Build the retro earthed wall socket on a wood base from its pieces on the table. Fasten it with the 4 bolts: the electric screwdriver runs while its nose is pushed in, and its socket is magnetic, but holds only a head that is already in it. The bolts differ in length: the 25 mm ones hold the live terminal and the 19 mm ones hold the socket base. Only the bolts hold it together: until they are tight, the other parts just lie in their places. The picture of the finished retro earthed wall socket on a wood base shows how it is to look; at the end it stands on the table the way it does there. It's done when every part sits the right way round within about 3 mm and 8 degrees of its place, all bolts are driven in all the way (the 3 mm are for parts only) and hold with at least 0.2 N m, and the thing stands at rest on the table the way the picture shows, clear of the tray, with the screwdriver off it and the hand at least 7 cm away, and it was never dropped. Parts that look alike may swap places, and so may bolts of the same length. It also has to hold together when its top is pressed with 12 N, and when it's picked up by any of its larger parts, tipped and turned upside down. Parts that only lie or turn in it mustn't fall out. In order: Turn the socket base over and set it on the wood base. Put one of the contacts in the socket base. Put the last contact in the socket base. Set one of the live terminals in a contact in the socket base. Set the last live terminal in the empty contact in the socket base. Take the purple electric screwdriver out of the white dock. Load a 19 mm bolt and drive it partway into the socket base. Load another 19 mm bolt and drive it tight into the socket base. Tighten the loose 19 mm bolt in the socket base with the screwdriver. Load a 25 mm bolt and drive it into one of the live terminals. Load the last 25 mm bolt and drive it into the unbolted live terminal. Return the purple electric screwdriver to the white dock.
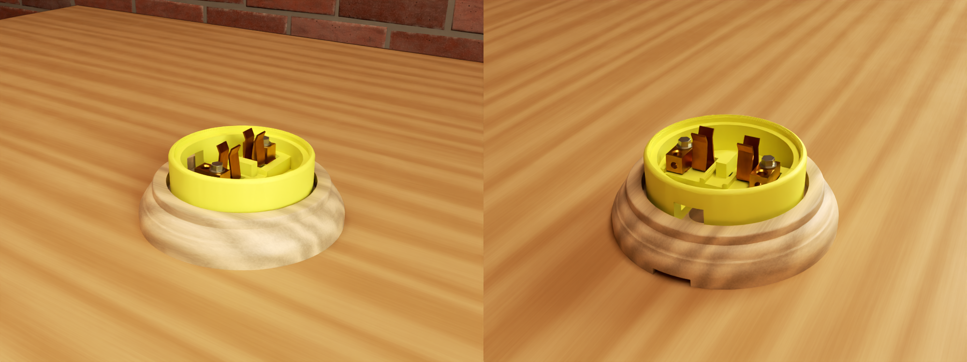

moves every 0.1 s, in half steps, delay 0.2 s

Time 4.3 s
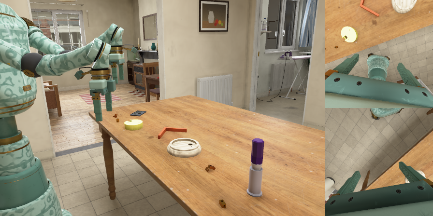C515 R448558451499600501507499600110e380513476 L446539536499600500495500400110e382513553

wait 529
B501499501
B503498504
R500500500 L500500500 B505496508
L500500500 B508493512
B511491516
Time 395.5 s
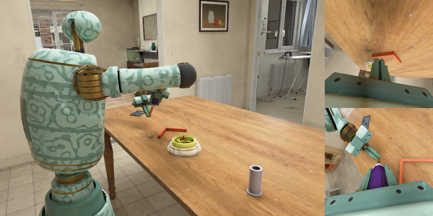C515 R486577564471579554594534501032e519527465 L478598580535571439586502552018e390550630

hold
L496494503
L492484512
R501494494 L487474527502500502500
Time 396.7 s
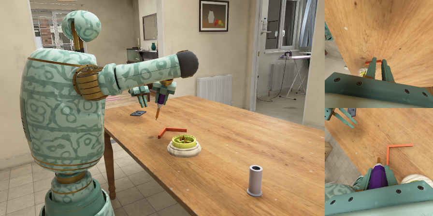C515 R498571542481592535597522495032e519513452 L469591611526587458579507561011e383539632

R549492388466500480500 L466510607524488520500
R548498395466500480500 L466512605526486519500
R545510408468498482500 L466516607526486519500
R535524430475500487500 L468522606526486519500
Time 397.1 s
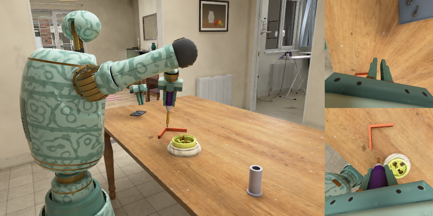C515 R507570522493599516599508491032e517506444 L463593631517594472573507568011e383537633

R521540461484500493500 L470530606526486517500
R507546484 L472538597524486516500
R499544496 L478546582521488514500
R498532498 L485550558516492509500
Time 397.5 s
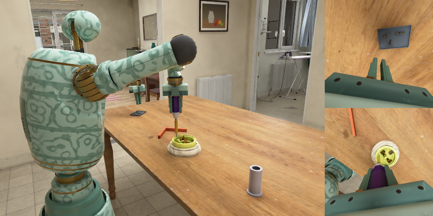C515 R513578510501600500600499491032e516505440 L456599654506600492563503577011e386537633

Re501502504 L492546530511496504500
L498534509
L500518500
hold
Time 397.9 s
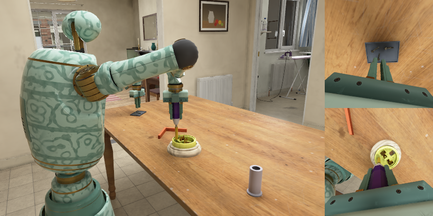C515 R513582510501600500600499491032e517507441 L455608662501600499561500580011e390541632

hold
hold
hold
hold
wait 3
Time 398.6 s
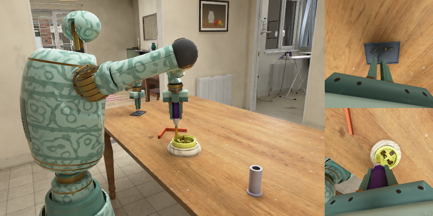C515 R513582510501600500600499491032e517507441 L455609662501600500561499580011e390541632

hold
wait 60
R500500498
R500502498
R500504498
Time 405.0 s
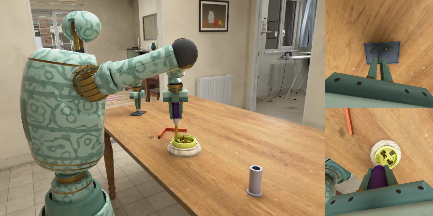C515 R513582510501600500600499491032e517507441 L455609662501600500561499580011e390541632

R500504498
hold
hold
hold
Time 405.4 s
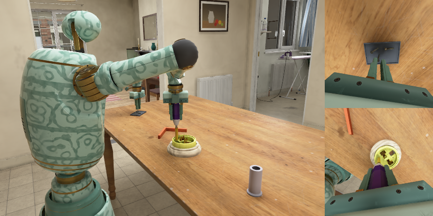C515 R513583510501600500600499491032e517507441 L455609662501600500561499580011e390541632

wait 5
R500498500
R500502500
R500504500
R500506498
R500506498
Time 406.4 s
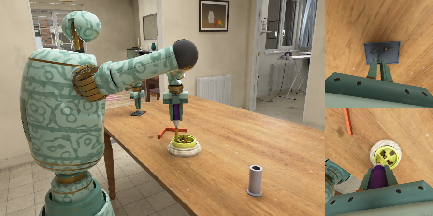C515 R514584510501600500600499491032e517508441 L455609662501600500561499580011e390541632

R498506498
R498504498
R498502498500500498500
R500504498
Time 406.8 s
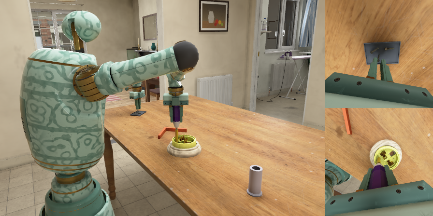C515 R514586510501600501600499491032e517509441 L455609662501600500561499580011e390541632

R500506498
R500508498
R500508498
R500508498
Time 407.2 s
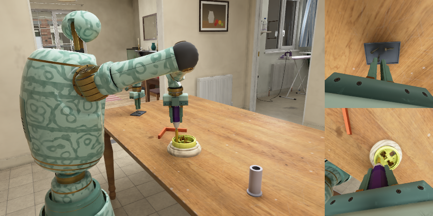C515 R513586510502600501600498491032e517509441 L455609662501600500561499580011e390541632

R500508498
hold
hold
hold
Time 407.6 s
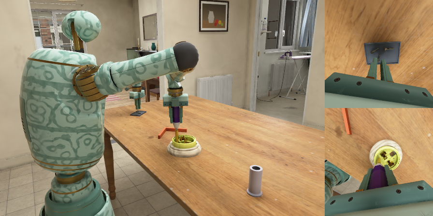C515 R513587510502600501600498491032e517509441 L455609662502600500561499580011e390541632

hold
hold
hold
hold
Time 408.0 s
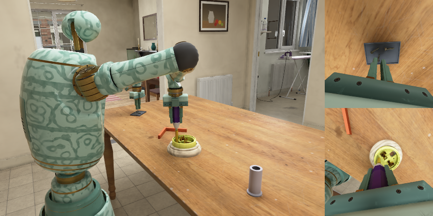C515 R513587510502600501600498491032e517509441 L455609662502600500561499580011e390541632

hold
hold
hold
hold
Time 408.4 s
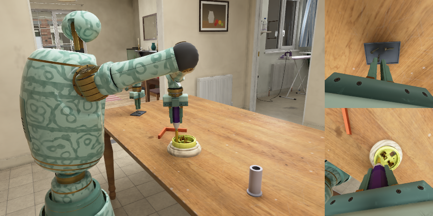C515 R513587510502600501600498491032e517509441 L455609662502600500561499580011e390541632

hold
hold
hold
hold
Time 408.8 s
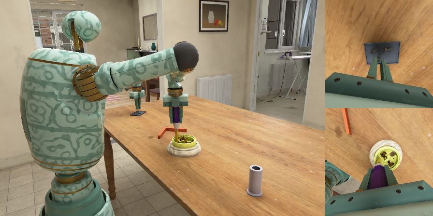C515 R513587510502600501600498491032e517509441 L455609662502600500561499580011e390541632

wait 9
R500502498
R500498498
R500496500
R500494500498496500500
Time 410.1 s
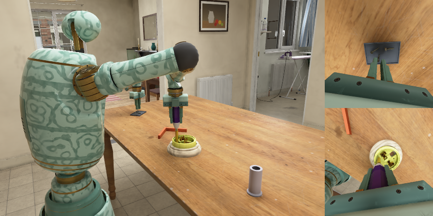C515 R513587510502600501600498491032e517509441 L455609662501600500561499580011e390541632

R498492500500492500500
R498488500
R500486500
R500486500
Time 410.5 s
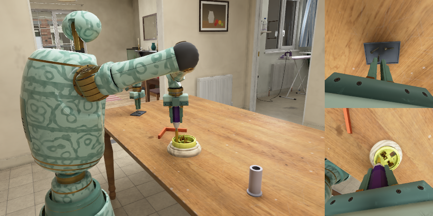C515 R513586510502600501600499495032e517509441 L455609662501600500561499580011e390541632

R500490500
hold
hold
hold
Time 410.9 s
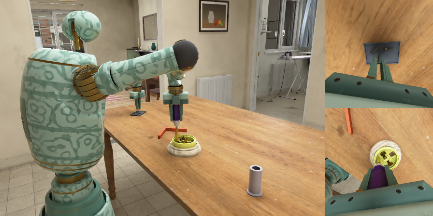C515 R514584510502600501600499495032e517508441 L455609662501600500561499580011e390541632

hold
hold
hold
R498496498
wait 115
R500496500 L498500500
R500482498 L498512500e504498499
R498464498 L498526498500498500500
R498454498 L498530498
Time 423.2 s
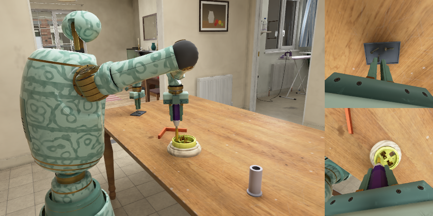C515 R514583510501600501600499495032e517507441 L455610662501600500561499579011e390541632

R498456498 L498530500500498500500
R498470498 L500524502
L500520500
hold
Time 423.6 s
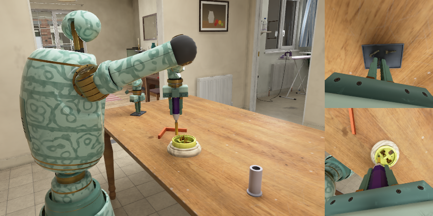C515 R513575510502600501600498495032e515503439 L454616662501600499560500580011e392543631

L500502500
hold
L500500498500500500489
hold
hold
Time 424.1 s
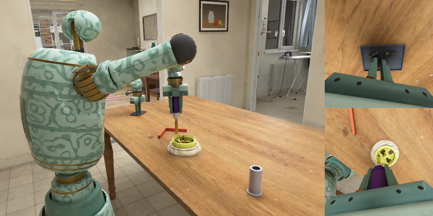C515 R513575510502600501600499495032e515503439 L455618663501600500560500580011e392544631

hold
hold
L498498500
hold
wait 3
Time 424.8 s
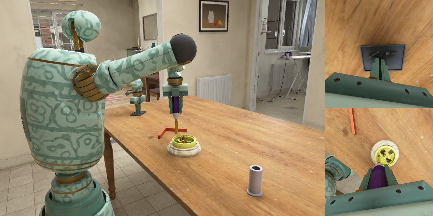C515 R513575510502600501600499495032e515503439 L454618662501600500560500580004e392544631

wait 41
R495496507502504502500 L500490500
R490492520505510505500 L500476498
R479488539512520508500 L503460485498502498500
R467482560519532513500 L510446459491506494500
R456478576522542520500 L517442433484510491500
R448478588525546526500 L522446416479512488500
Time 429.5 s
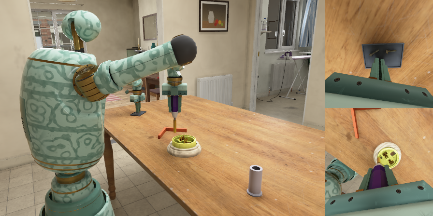C515 R510574516498600507599503484032e516505442 L455612660502600499560500580004e389541632

R447480594526548527500e509526535 L526456403477512486500
R445480594524546530500 L526464397475514485500
R447480594523546532500 L528470395474514483500
R447482592521546535500 L528476395476514482500
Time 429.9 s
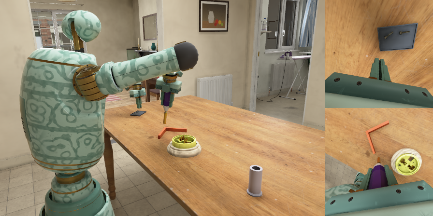C515 R500570534485595526586525456032e518511450 L460602643511598485567504574004e385538632

R450488587521542535500 L530476394476514480500
R450496579518536531500 L529478390476514480500
R461506563513524524500 L531478390476514480500
R477516539506512511500 L532480392476514480500
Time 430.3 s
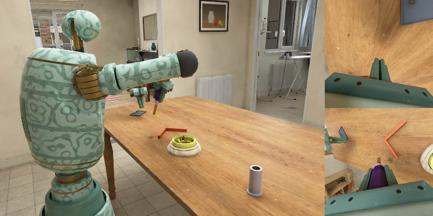C515 R491567551475587543564548440032e519517456 L465597624519593470574507567004e383539632

R490516520 L532484394475514478500
L530492394477512478500
R498500500 L528500396479512478500e516522497
Re500494500 L528510403482510479500
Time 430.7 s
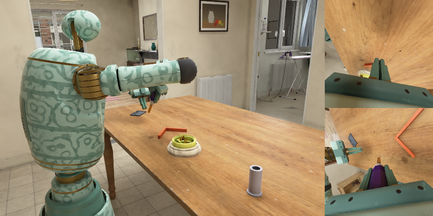C515 R485571561472582550551557436032e519522463 L472593600529582451582505557004e385543632

L524518424485506485500
L519522449
L511520473
L506510489
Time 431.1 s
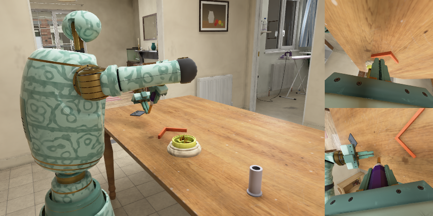C515 R485571561472581551551557436032e519522463 L477595584535573441585502552004e388547631

hold
hold
hold
hold
hold
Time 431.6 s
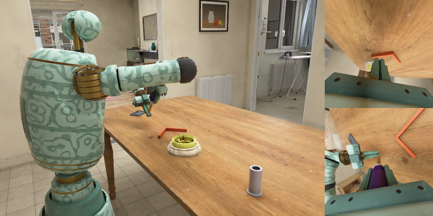C515 R485571560472582551551557436032e519522463 L479598580535572440585501552004e390549630

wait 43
R500498500500500502500
R505504507503500504500
R513510512507500505500
R515514513509500504500
R513514512507500505500
R506510511
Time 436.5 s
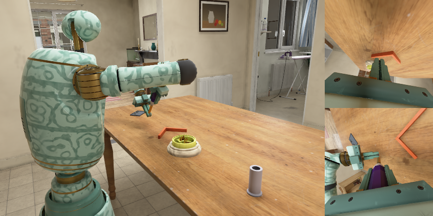C515 R487573562470579553550560438032e519526462 L479598581535572440585501552004e390549630

R500508508 L498498498
R495506505502500500500
R495504503507488493500
R496502501518458470500
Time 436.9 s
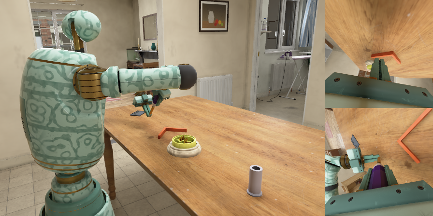C515 R488575565468578554549563439032e519528463 L479598580535572440585501552004e390549630

R498502502529430449500
R498500500535416440500
R496500501537412438500
R496500501538412435500
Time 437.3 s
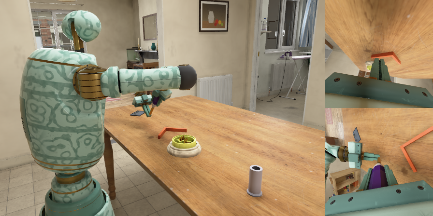C515 R488576565468577555579553470032e519528464 L479598581535572440585502552004e390549630

R498500500534422444500
R498502500520454467500
R498502500503494495500
R498502500483540528500
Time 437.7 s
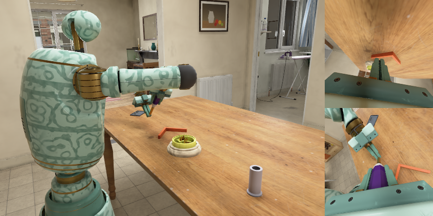C515 R488576565468577556594516531032e519528464 L479598581535572440585502552004e390549630

R498500500469570551500
R498500500463586560500e499496504 L502494498
R496500501463588562500
R496500501464588564500
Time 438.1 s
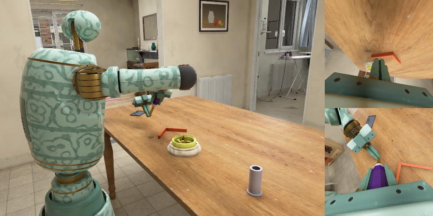C515 R488576565468577555594534506032e519528464 L479598581535572440585502552004e390549630

R496502499469578557500
R498500498480546534500
R496500499492516512500
R496500501
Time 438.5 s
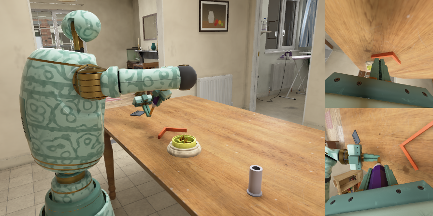C515 R488576565468577555556562445032e519529464 L479598581535572440585502552004e390549630

hold
hold
hold
hold
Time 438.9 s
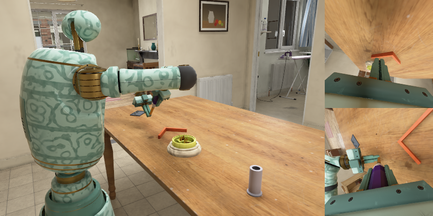C515 R488576565468577555549563440032e519528464 L479598581535572440585502552004e390549630

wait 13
R496500499
R495500497504494497500
R496500499514466477500
R496500501528434454500
R496500501535416440500
R496500501537412438500 L500496498500502498500
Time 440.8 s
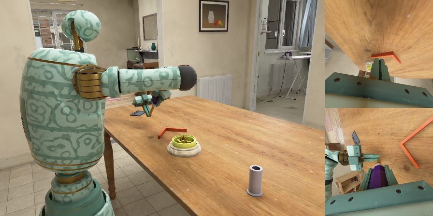C515 R488576565468577555571558460032e519528464 L479598581535572440585502552004e390549630

R496500499537412438500
R498500498533420442500
R500498498521448463500
R500496498506486491500
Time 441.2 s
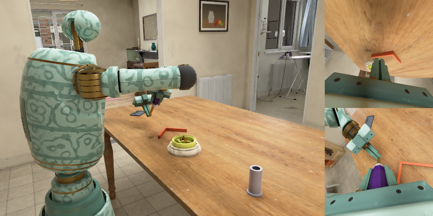C515 R488576565469577556595521524032e519528464 L479598580535572440586501551004e390549630

R500498498486532523500e500492502
R500498498472566546500
R500498498465582560500
R500496498463586562500
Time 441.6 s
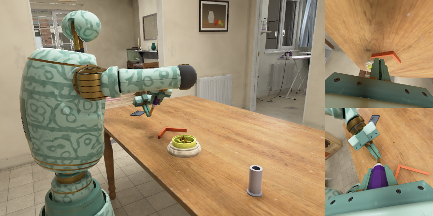C515 R488576565468577556594532509032e519528464 L479598580535572440586501551004e390549630

R500498498461586563500
R498498498465580558500
R498498498477552537500
hold
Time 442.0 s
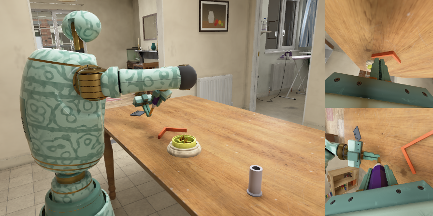C515 R488576565468577555558562447032e519529464 L479598581535572440586501551004e390549630

hold
R500498498500500500500
hold
hold
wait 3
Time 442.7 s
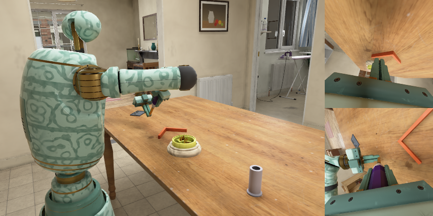C515 R488576565468577555549563440032e519529464 L479598580535572440586501551004e390549630

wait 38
L500500498500500500514
L500500498500500500509
hold
hold
L496494503
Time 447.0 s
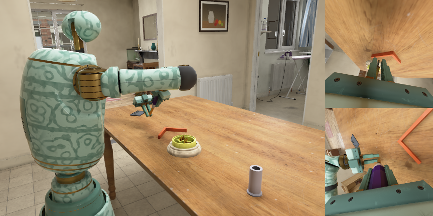C515 R488576565468577555549563440032e519529464 L479598580535572440586501551013e390549630

L492484512
R501492494 L483474530502500500500
R506482487498500500500 L476468554511504502500
R517472470495500497500 L470468575517508505500
R533464451488500492500 L467476592524510506500
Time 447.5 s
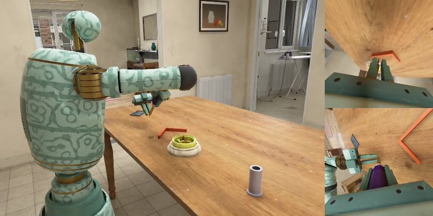C515 R488576564468577555549563440032e519528463 L477595585535572441586501551013e387546631

R546460432482500489500 L465488603528512507503
R552462420477500488500 L464498607530514508500
R556468413475500487500 L462504605530514508495
R560476413475500485500 L459508604530514508500
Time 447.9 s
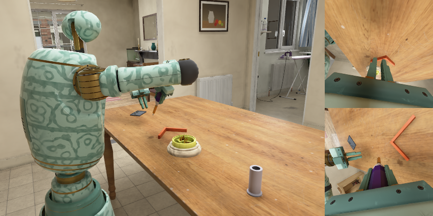C515 R495569553473584547552554434032e520519454 L470591604528583452590496544016e383540632

R562480412475500485500 L460510606531514510500
R563486408473500485500 L460514606531516510500
R563490406472500483500e486458462 L460516608531516510500
R563496406472500483500 L460518608529516513500
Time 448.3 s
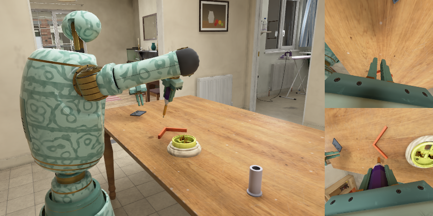C515 R506565538481592533557538427032e519512447 L463592623520592465593493535011e381538633

R561502408472500483500 L460524608529514513500
R564514410473500485500 L461532603529514513500
R557526419475500487500 L464540595527514511500
R544542436479500488500 L469546582522512510500
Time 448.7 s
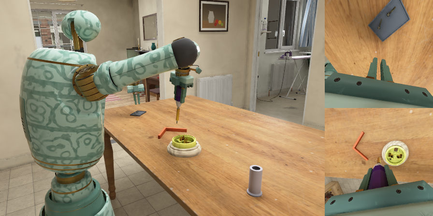C515 R521565517494599513560514421032e515505437 L454597647508599485597495522011e381538632

R528552458486500491500 L479548559516510509500
R514554479 L490544531
R505546493498500498500 L498532509504502501500
R499538496 L498516500
